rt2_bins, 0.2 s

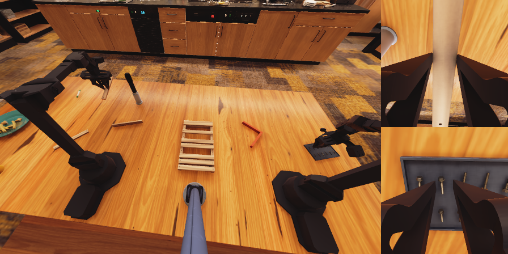R 314 -653 27, 0 0 -100, 35 -94 0, 17. L 499 589 175, 18 5 -98, -12 99 3, 22. Camera -87 8 659, 58 6 -81, 11 -99 0

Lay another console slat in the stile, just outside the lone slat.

0 128 128 128 128 128 128 189 133 104 155 133 116 110 178
